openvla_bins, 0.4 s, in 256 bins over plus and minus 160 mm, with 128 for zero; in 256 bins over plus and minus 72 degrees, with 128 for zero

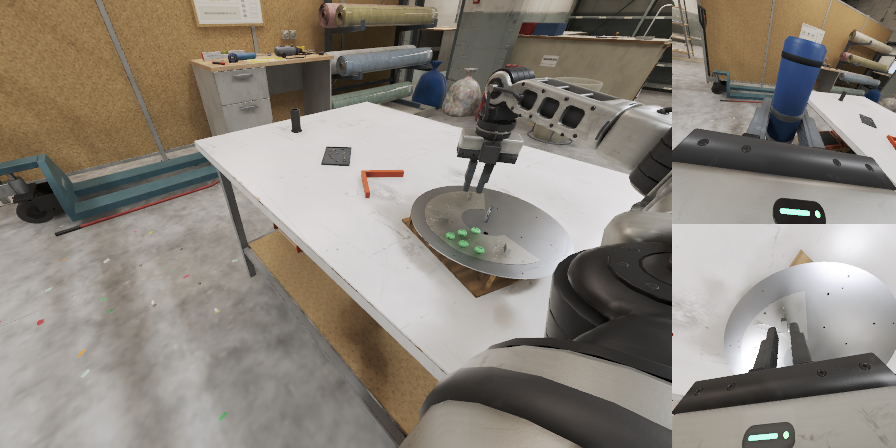R 318 -88 616, 1 78 62, 95 19 -25, 18. L -464 20 186, -34 -57 74, 94 -22 27, 34. Base. Head -40 38. Camera 397, 0 -79 -62

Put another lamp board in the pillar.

101 121 99 127 88 97 41 128 128 128 128 128 128 0 128 128 128 128 128
